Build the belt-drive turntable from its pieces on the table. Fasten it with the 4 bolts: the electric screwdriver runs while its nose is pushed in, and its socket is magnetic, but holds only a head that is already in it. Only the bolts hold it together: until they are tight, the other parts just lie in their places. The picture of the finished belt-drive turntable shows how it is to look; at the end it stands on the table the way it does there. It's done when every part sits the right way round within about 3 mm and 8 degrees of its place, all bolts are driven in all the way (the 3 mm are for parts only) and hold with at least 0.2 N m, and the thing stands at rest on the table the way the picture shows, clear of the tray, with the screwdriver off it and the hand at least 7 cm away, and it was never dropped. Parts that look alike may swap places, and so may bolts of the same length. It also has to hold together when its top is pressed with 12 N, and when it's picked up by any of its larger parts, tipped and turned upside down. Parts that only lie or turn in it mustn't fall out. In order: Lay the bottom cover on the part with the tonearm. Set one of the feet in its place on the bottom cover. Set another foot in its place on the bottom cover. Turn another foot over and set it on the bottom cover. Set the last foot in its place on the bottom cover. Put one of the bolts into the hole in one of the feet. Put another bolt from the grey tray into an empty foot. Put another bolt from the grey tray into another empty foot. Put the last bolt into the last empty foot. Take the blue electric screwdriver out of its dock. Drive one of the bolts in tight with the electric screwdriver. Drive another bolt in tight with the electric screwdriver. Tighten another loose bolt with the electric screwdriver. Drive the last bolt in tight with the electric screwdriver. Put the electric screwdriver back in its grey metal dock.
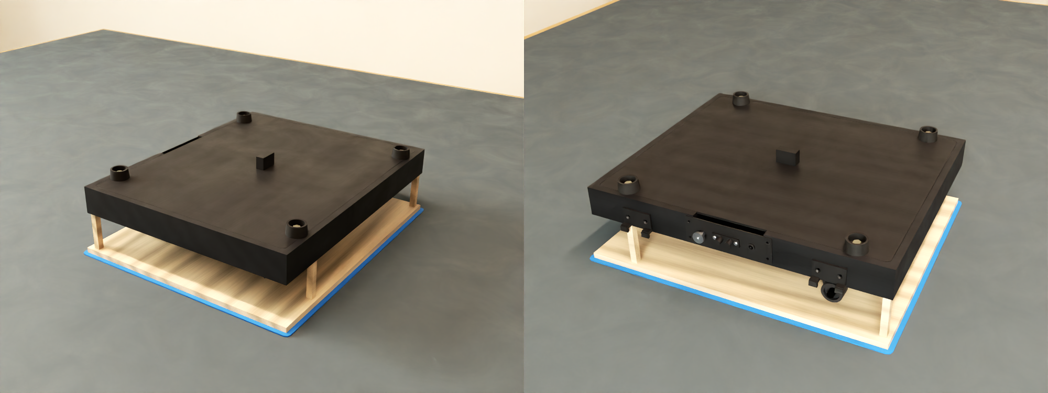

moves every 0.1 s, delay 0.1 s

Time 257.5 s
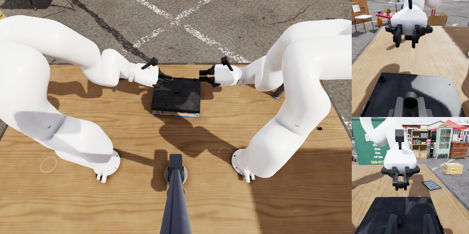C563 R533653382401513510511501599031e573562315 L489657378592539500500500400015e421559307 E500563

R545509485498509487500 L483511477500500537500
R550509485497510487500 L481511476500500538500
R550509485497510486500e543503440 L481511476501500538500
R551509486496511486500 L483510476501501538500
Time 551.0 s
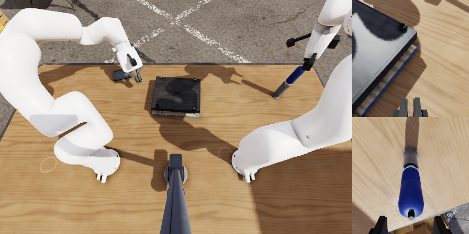C563 R646635385522597488548500588052e588557297 L451669388538572442416500446006e394577335 E500563

L531487458481480483500
L532493457482479481500
L531499458484480481500
L526507463487482483500
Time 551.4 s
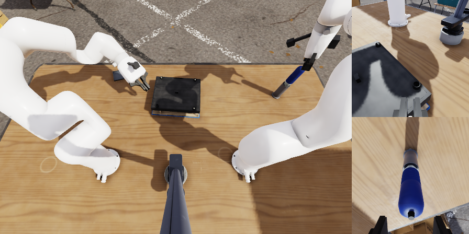C563 R646635385522597488548500588052e588557297 L464663371569543441435501424006e387575327 E500563

L520511473491486487500
L511513484494491491500
L505513490497495495500
L502509496
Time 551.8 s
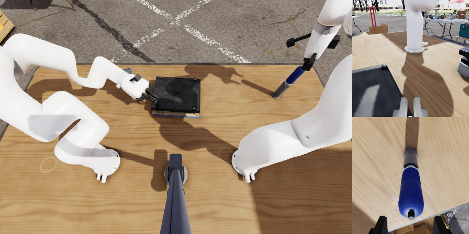C563 R646635385522597488548500588052e588557297 L473667358586519452451500413006e380578326 E500563

L501505499
hold
L499501500
hold
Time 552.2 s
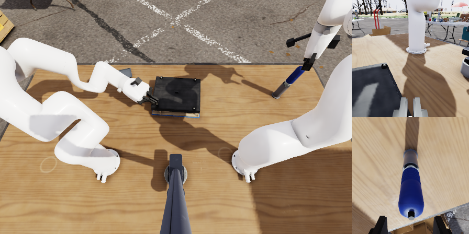C563 R646635385522597488548500588052e588557297 L474670358587518454453500412006e378580327 E500563

hold
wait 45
L500502500
L500504500
L500505500
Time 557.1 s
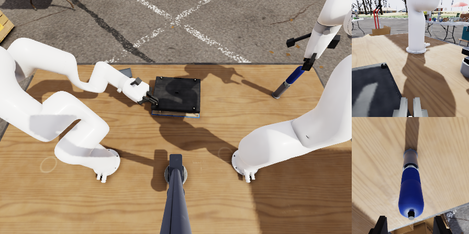C563 R646635385522597488548500588052e588557297 L473670358587518453453500412006e378580327 E500563

L501505501
L501504501
L500503500
L499503500
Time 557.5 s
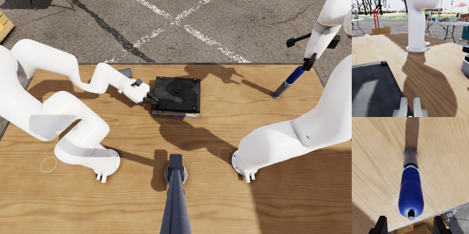C563 R646635385522597488548500588052e588557297 L474672358587518453453500412006e378582329 E500563

L500503500
L500502501
L500501501
L500501500
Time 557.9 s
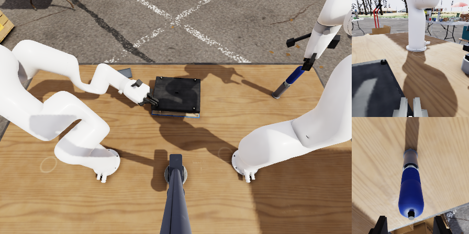C563 R646635385522597488548500588052e588557297 L474673358587518453453500412006e378583330 E500563

L500502500
L500502500
L500502500
hold
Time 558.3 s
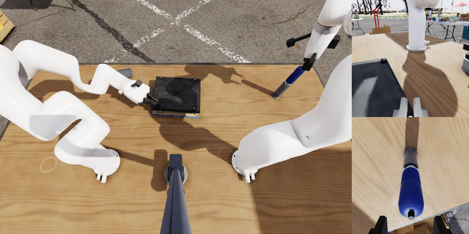C563 R646635385522597488548500588052e588557297 L473674358587518454453500412006e377583330 E500563

L500501500
L500502500
hold
L500501501
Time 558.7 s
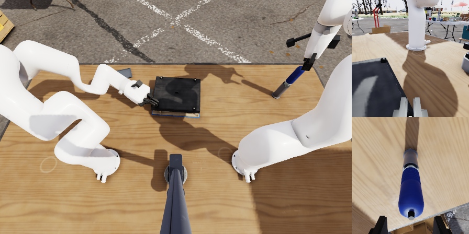C563 R646635385522597488548500588052e588557297 L474674358587518453453500412006e377583330 E500563

L500502500
L500500500
hold
hold
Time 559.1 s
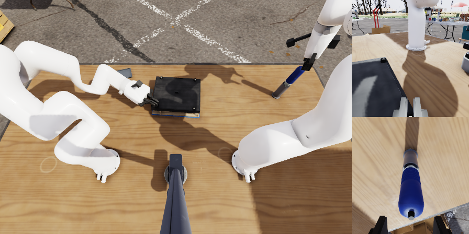C563 R646635385522597488548500588052e588557297 L474675358587517453453500412006e377584331 E500563

hold
hold
hold
hold
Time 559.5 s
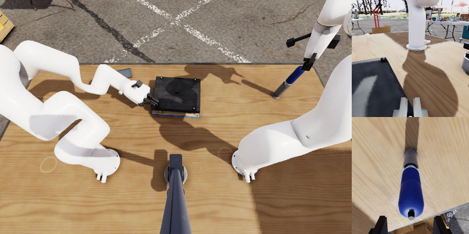C563 R646635385522597488548500588052e588557297 L474675358587518453453500412006e377583330 E500563

hold
hold
hold
hold
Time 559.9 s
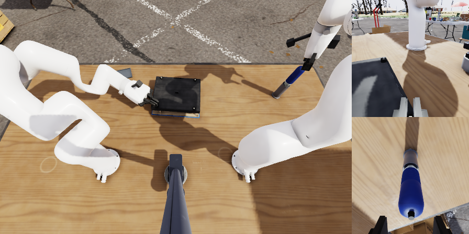C563 R646635385522597488548500588052e588557297 L474675358587518453453500412006e377583330 E500563

hold
hold
hold
hold
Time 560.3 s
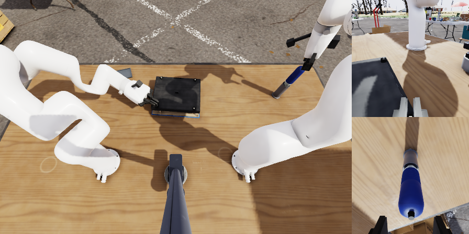C563 R646635385522597488548500588052e588557297 L474675358587518453453500412006e377583330 E500563

hold
hold
hold
hold
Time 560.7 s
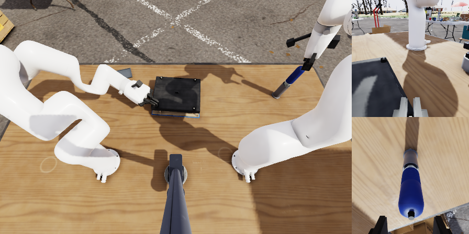C563 R646635385522597488548500588052e588557297 L474675358587518453453500412006e377583330 E500563

hold
hold
hold
hold
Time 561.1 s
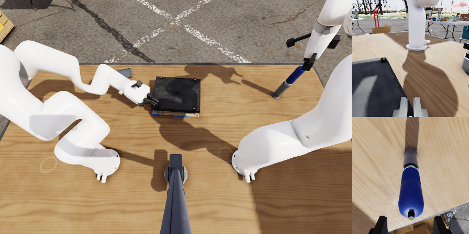C563 R646635385522597488548500588052e588557297 L474675358587518453453500412006e377583330 E500563

hold
hold
hold
hold
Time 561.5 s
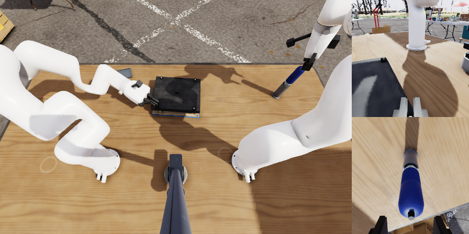C563 R646635385522597488548500588052e588557297 L474675358587518453453500412006e377583330 E500563

hold
hold
L500500500500500500514
L500500500500500500509
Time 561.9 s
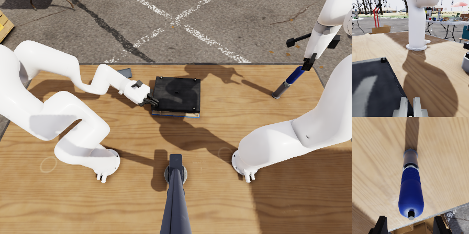C563 R646635385522597488548500588052e588557297 L474675358587518453453500412006e377583330 E500563

hold
hold
hold
hold
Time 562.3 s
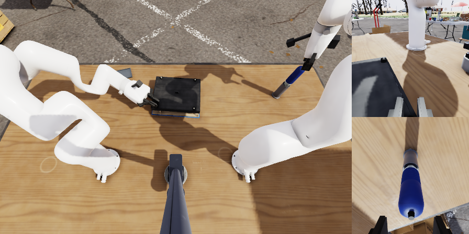C563 R646635385522597488548500588052e588557297 L474675358587518453453500412015e377583330 E500563

hold
L499498501
L498494501
L496488502
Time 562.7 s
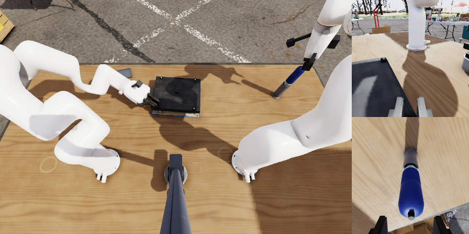C563 R646635385522597488548500588052e588557297 L473674358587518453453500412016e377583330 E500563

L494484502
L493485503
L495490503
L498495502
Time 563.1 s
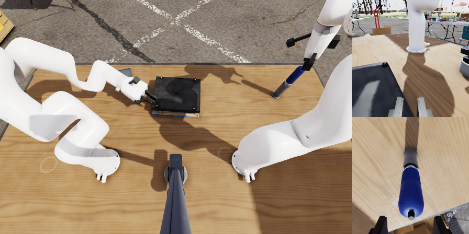C563 R646635385522597488548500588052e588557297 L471669359587518454453500412016e378579326 E500563

L499499501
hold
hold
hold
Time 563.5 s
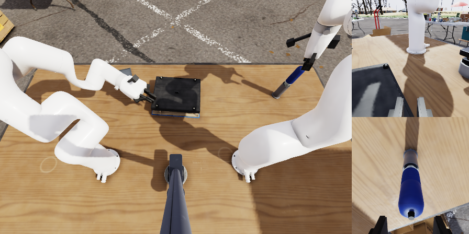C563 R646635385522597488548500588052e588557297 L470667359587518454453500412016e378579325 E500563

hold
hold
hold
hold
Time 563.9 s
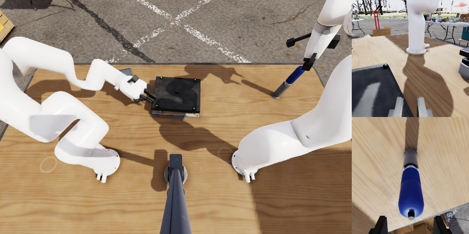C563 R646635385522597488548500588052e588557297 L471667359587518453453500412016e378579326 E500563

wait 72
R500501500 L500499500
R501503500 L499496502500499501500
R501507500 L495493504501498503500
R501513499500500501500 L487491510504496508500
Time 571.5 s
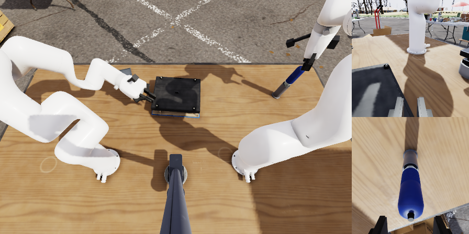C563 R646636385522597488548500588052e588557297 L470666360587519454454500411016e379578325 E500563

R500518500 L479493515507494514500
R501522500501500501500 L470496519508492519500
R500522501 L465499520509490523500
R501520500 L461500521509489525500
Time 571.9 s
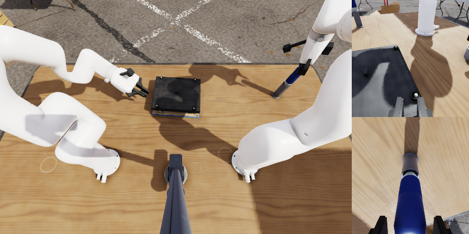C563 R647644385521597489548500588052e588557299 L459664367584543467463499407016e390566313 E500563

R499516501500500500500 L460502518508489526500
R499512500 L456503517507488528500
R499508500500500500460 L455502515506488529500
R500503500500500500460 L454500513505488529500
